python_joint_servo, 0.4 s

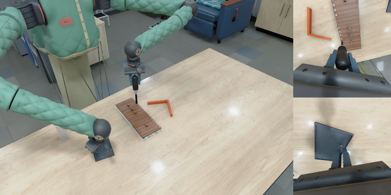R joints 92 37 -125 93 -76 74 33, 723 -245 791, -36 -10 -93, 29 -96 0, 7. L joints 82 46 -97 128 -103 83 53, 577 115 940, 1 -1 -100, -50 -86 0, 32. Torso joints 723. Base. Camera 1422 -450 1693, -61 46 -65, 62 78 -2
right.servo_j([1.612, 0.647, -2.183, 1.624, -1.329, 1.285, 0.568])
right.gripper.move(0.007)
left.servo_j([1.436, 0.798, -1.685, 2.237, -1.795, 1.457, 0.931])
left.gripper.move(0.032)
torso.move(0.723)
base.move(0.000, 0.000, 0.000)

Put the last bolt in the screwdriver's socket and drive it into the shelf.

right.servo_j([1.602, 0.645, -2.182, 1.616, -1.330, 1.272, 0.598])
right.gripper.move(0.009)
left.servo_j([1.432, 0.795, -1.690, 2.229, -1.796, 1.459, 0.927])
left.gripper.move(0.000)
